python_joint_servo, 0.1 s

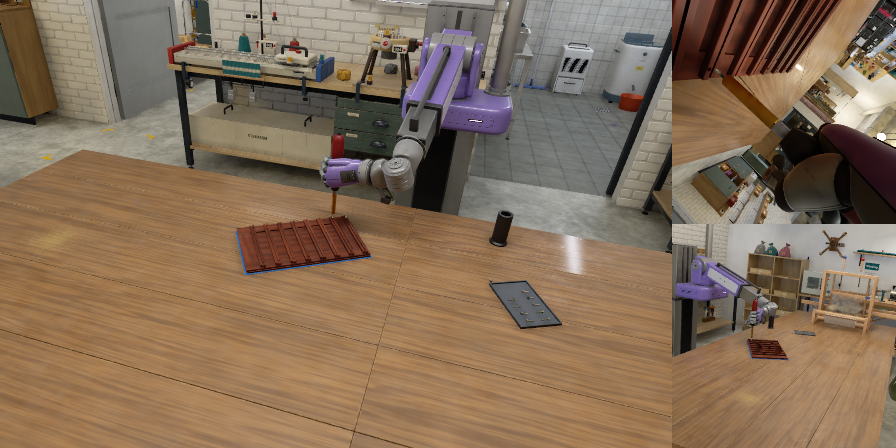R joints 7 71 107 -77 -93 15, 515 -268 145, -77 -63 -9, 63 -75 -19, 0, tips 36 64 103, 19 31 73, 5 29 74, -8 26 68, -19 28 66. Torso joints 655. Base. Camera 1623 38 663, -83 -20 -52, -27 96 5
arm.servo_j([0.114, 1.231, 0.107, -1.349, -1.630, 0.256])
arm.gripper.move(0.000)
arm.move_thumb(0.036, 0.064, 0.103)
arm.move_index(0.019, 0.031, 0.073)
arm.move_middle(0.005, 0.029, 0.074)
arm.move_ring(-0.008, 0.026, 0.068)
arm.move_little(-0.019, 0.028, 0.066)
torso.move(0.655)
base.move(0.000, 0.000, 0.000)

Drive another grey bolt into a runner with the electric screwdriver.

arm.servo_j([0.115, 1.229, 0.104, -1.348, -1.629, 0.257])
arm.move_thumb(0.034, 0.065, 0.102)
arm.move_index(0.019, 0.030, 0.069)
arm.move_ring(-0.008, 0.025, 0.067)
arm.move_little(-0.018, 0.029, 0.052)
